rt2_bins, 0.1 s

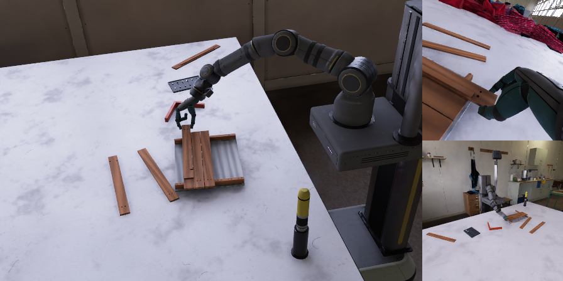R 624 -200 801, 6 42 -91, 99 -10 2, 16, tips 13 19 104, 12 59 105, 6 36 56. Base. Camera 707 1262 1802, -10 -80 -59, -98 16 -6

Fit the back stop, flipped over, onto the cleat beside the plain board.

0 128 128 128 128 128 128 250 128 128 128 128 128 128 128 129 128 128 128 128
